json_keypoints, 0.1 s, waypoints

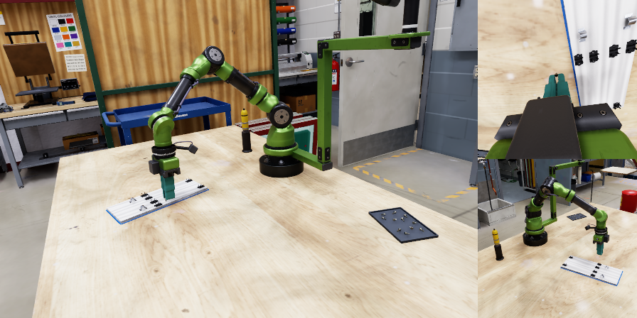R 458 91 57, 5 1 -100, 17 -98 0, 6. Camera 621 1013 473, -38 -86 -33, -90 43 -8
{"arm": {"points": [451.9, 89.5, 177.3, 456.2, 103.6, 57.5, 460.7, 78.2, 57.4]}}

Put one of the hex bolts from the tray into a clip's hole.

{"arm": {"points": [483.5, 18.1, 176.5, 489.9, 29.3, 56.7, 494.6, 9.8, 56.8]}}
